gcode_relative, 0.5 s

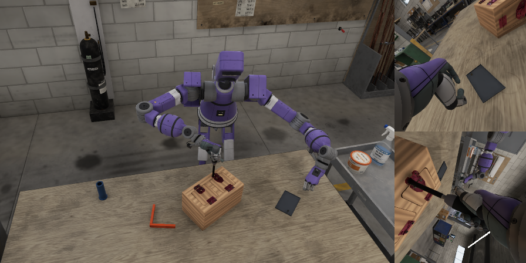R 553 -59 300, 92 21 -32, -25 97 -7, 0, tips 65 96 78, 21 30 72, 6 27 61, -11 24 56. L 552 438 130, 0 1 -100, -76 65 1, 7, tips 17 -31 106, 18 -63 108, 6 -43 74, -10 -40 66. Base. Camera 1588 -211 1386, -76 3 -64, 1 100 3

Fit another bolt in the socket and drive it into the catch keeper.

T1 G91 G1 X-0.1 Y0.0 Z-1.3
